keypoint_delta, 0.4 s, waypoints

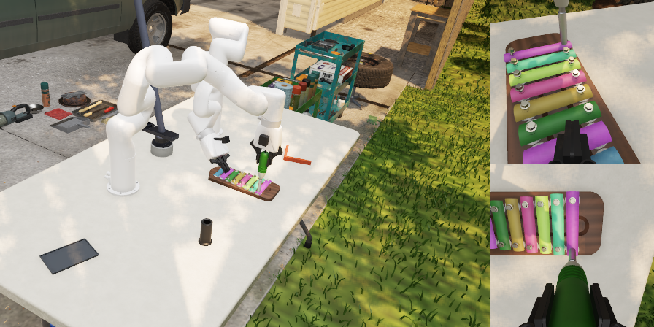R 179 832 1517, -1 100 1, 90 1 -43, 35. L 33 961 1641, 58 56 -59, -71 -1 -70, 0. Camera 1010, 6 49 87, 99 -12 0

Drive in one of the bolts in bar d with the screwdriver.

R498508499511500497493500505 L501504502497502499503502505
